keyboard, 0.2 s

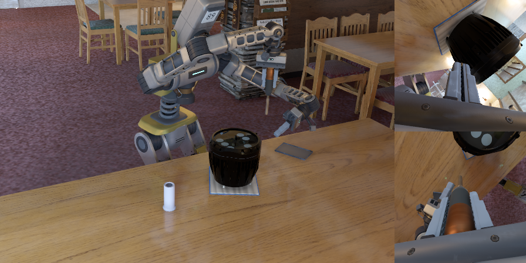R 297 608 1698, 1 100 0, -97 1 23, 31. L 359 844 1739, -74 48 -47, -10 -77 -63, 2. Base. Camera 991, 1 44 90, 100 -2 0

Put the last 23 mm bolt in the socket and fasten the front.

R> x31 L> a12 r10 s8 i7 q6 j10 x1
